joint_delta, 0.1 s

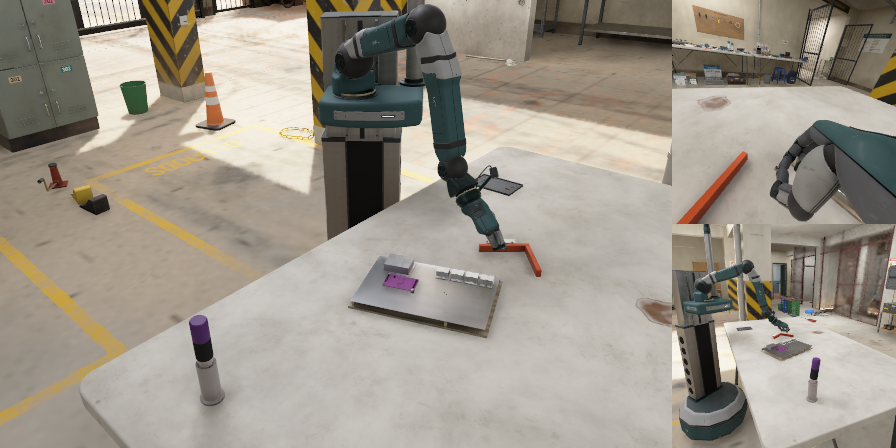R joints -40 61 105 -33 45, 494 416 65, -6 51 -86, 99 10 0, 0, tips 18 38 106, 19 51 108, 7 44 68. Torso joints 716. Base. Camera 1765 206 815, -87 -15 -48, -14 99 -4

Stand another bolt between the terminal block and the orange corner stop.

R500501499500501500t500502499i500498499m500500501 B450500499
